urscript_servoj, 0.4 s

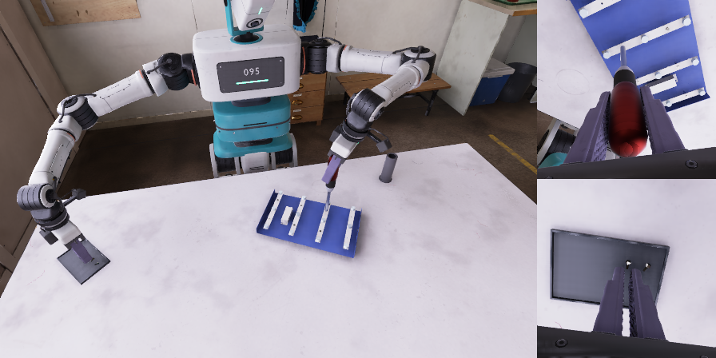R joints 56 73 -66 70 -96 79 -138, 438 -573 35, 0 0 -100, 73 69 0, 7. L joints 98 51 -94 105 -69 88 100, 403 186 195, -19 -19 -96, 72 -69 0, 34. Torso joints 345. Base. Camera 1037 -87 801, -73 10 -68, 17 98 -4
servoj([0.9817, 1.2659, -1.1519, 1.2157, -1.6774, 1.3745, -2.4046]) # right
rq_move(241) # right
servoj([1.7142, 0.8828, -1.6443, 1.8349, -1.2064, 1.5369, 1.7484]) # left
rq_move(186) # left
set_torso([0.345])
set_base([0.000, 0.000, 0.0000])

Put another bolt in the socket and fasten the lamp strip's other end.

servoj([0.9664, 1.2511, -1.1602, 1.1965, -1.6779, 1.3494, -2.4098]) # right
rq_move(239) # right
servoj([1.7110, 0.8848, -1.6449, 1.8417, -1.2086, 1.5309, 1.7514]) # left
rq_move(206) # left
